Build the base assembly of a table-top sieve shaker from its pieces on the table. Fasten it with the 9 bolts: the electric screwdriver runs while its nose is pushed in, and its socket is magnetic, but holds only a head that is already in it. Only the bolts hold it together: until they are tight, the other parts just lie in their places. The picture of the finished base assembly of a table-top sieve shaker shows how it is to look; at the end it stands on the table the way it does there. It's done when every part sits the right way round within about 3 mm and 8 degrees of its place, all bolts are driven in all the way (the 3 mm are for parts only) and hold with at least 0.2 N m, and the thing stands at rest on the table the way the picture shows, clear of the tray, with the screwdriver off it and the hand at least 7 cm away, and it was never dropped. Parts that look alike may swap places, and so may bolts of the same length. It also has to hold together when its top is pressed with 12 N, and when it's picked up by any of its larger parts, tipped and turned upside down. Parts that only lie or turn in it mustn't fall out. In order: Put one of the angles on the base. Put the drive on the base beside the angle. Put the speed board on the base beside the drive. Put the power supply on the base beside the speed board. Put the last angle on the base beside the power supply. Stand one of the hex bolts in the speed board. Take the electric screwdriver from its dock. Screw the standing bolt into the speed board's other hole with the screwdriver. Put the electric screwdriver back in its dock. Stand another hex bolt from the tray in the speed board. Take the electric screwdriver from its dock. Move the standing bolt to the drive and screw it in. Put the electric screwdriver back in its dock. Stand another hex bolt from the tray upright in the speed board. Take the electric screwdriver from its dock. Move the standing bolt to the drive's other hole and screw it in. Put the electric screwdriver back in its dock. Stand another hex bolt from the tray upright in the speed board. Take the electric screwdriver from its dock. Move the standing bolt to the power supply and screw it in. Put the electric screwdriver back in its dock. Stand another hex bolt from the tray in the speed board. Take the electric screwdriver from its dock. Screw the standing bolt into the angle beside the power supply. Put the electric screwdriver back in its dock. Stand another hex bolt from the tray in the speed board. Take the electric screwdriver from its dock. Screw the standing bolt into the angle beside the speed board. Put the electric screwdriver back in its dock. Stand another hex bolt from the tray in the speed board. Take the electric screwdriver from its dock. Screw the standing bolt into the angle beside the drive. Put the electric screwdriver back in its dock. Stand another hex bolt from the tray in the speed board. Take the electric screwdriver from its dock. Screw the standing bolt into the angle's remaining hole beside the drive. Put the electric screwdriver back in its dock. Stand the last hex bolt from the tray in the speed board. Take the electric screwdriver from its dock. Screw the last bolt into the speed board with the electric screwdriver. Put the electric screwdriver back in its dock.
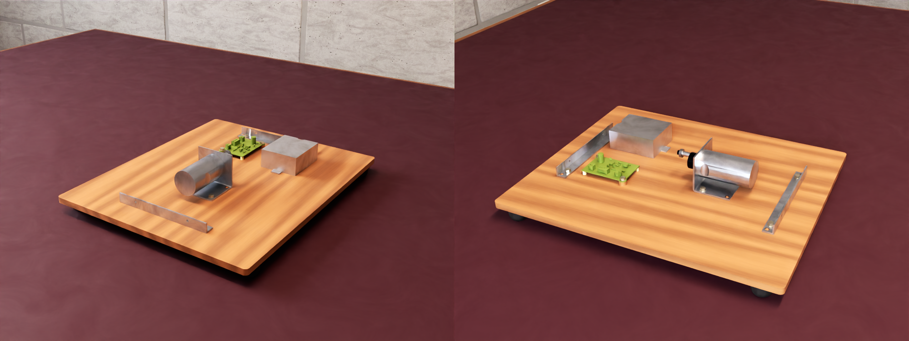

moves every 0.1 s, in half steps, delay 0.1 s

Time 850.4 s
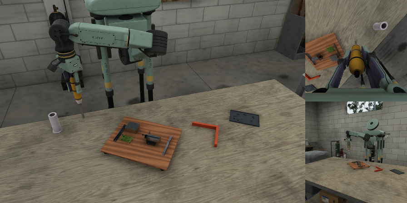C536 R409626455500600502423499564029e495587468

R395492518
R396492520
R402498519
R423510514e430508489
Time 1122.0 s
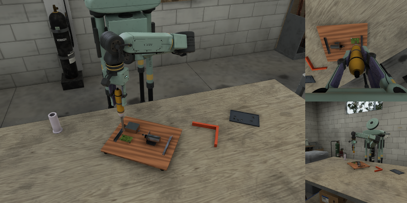C536 R461633439500600500409500540029e531592488

R405486524
R404488522501500502500
R403488523
R402486526499498503500e437498453
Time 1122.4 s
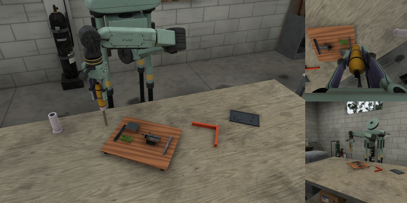C536 R440630444500600500409500541029e519586480

R400486527e433512446
R399488525
R404490525
R406492528e422500464
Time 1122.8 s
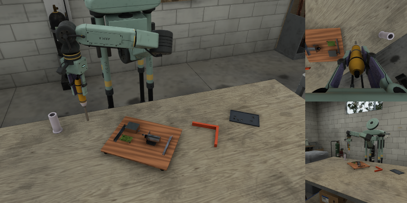C536 R419628450500600500408500540029e502585471

R401492528e415516459
R401490524
R401488524501502502500
R403488527
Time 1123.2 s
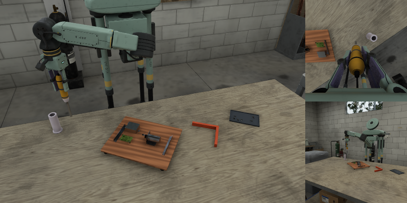C536 R395626457500600501408499540029e482585465

R416500522499500503500
R436518513
R457536506
R478552501
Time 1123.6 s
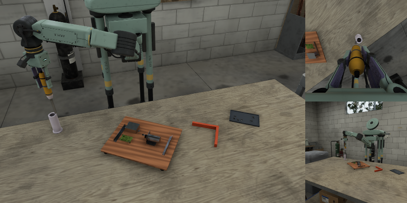C536 R380629461499600500408499540029e469585463

R491562500
R496566500
R498564501
R502554499
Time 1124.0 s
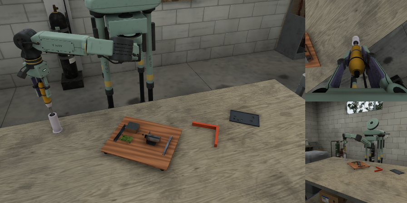C536 R378643461499600500408499540029e469591461

R503544498
R504532500e505522493
R502524499
R499514498
